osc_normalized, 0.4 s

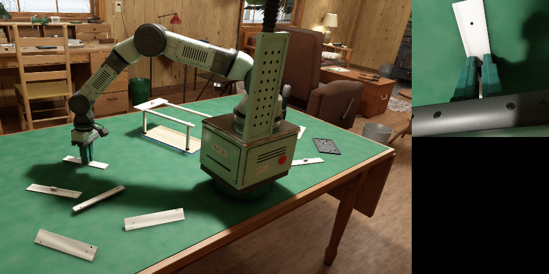R 402 409 779, 0 0 -100, -61 79 0, 11. Camera -661 738 1392, 69 -58 -42, -61 -79 8

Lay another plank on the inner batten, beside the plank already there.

[0.001, 0.001, 0.012, 0.000, 0.000, 0.000, 0.99]
